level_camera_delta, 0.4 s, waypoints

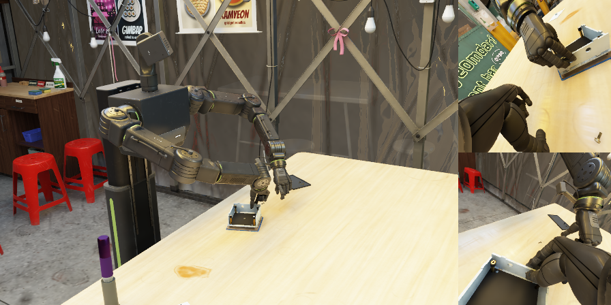R 54 784 1728, -29 95 9, 37 2 93, 0, tips 12 32 105, 20 42 106, 5 45 105, -9 35 50, -18 34 45. L 166 790 1804, 1 100 0, -19 0 98, 30, tips 13 -10 91, 13 -69 92, 5 -37 62, -8 -34 55, -18 -33 50. Base. Camera 837, -1 31 95, 100 5 0

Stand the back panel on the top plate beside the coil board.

R498502500500501500500t501507498i500500499m500498499r500500500l500500500 L500500500500500500501t500500500i500500500m500500500r500500500l500500500 B500500500
